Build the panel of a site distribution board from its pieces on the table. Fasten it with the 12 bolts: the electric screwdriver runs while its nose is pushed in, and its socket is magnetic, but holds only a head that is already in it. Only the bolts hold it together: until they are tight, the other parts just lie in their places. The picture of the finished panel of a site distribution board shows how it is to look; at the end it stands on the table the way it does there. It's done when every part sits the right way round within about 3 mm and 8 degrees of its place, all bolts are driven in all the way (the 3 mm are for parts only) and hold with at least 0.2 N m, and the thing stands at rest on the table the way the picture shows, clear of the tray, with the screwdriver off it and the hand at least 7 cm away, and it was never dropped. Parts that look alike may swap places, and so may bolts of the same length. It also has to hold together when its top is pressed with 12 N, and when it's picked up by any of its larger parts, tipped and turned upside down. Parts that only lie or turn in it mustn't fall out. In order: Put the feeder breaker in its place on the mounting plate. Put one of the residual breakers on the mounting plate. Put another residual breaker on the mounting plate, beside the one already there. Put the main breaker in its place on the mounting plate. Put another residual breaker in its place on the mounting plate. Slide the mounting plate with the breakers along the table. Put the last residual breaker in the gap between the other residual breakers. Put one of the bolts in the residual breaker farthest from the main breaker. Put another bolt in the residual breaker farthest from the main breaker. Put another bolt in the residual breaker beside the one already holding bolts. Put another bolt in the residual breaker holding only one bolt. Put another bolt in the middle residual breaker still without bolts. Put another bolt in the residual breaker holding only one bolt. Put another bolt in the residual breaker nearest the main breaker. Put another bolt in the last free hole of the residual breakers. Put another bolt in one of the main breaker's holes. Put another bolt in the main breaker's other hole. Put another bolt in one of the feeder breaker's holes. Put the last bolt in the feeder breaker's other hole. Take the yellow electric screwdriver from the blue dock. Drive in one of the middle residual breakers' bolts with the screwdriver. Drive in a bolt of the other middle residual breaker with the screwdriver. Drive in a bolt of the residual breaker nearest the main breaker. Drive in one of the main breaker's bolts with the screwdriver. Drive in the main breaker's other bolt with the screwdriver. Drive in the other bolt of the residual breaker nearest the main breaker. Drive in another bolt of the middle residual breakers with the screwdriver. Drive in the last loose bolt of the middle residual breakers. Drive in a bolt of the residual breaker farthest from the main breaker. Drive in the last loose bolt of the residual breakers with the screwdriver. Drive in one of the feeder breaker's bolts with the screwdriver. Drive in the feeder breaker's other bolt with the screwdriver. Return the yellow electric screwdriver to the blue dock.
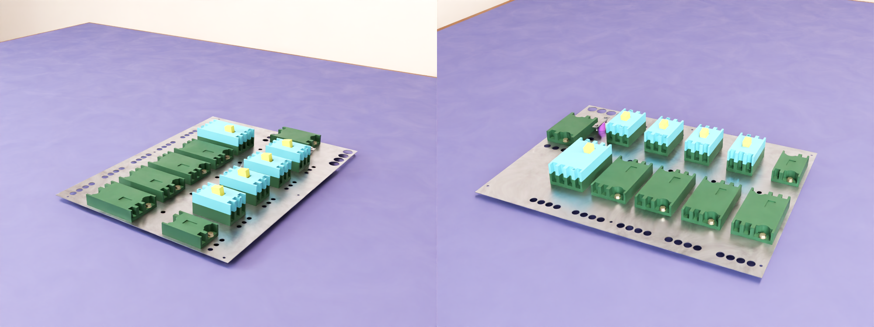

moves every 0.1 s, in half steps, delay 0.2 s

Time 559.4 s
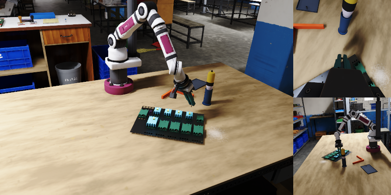C527 R559638505550582530565488425006

R513512470496510487500
R506510487498504494500
hold
hold
hold
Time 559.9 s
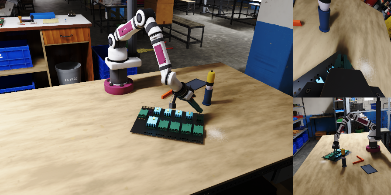C527 R563640496564574521554477419006

hold
R500502500
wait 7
R500502500
R500506500
R498510501
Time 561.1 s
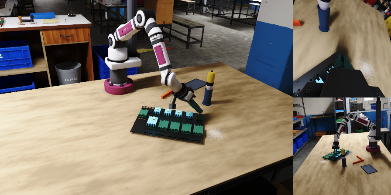C527 R563640496564574521554477419006

R498512501
R500512500
R500508500
R500504500
R500502500
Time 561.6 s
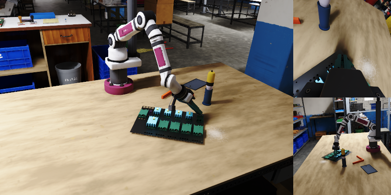C527 R563643496564574521554477419006

hold
hold
hold
hold
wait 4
R500500500500500500514
